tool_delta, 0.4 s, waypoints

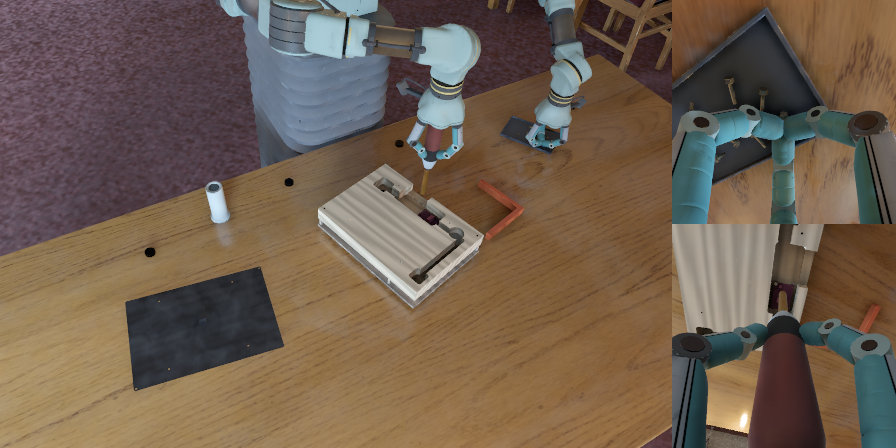R 210 754 824, 0 100 1, 93 -1 38, 26, tips 0 -22 145, 20 11 146, -15 8 144. L 581 998 1115, 0 100 0, 81 0 -59, 0, tips 0 7 132, 7 -4 132, -7 -5 132. Base. Camera 1002, 1 77 64, 100 -1 0

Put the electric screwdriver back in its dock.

R535539414500499501485t501526485i471478477m522488485 L500499469500500500500t500498498i496503497m503503498 B500500500
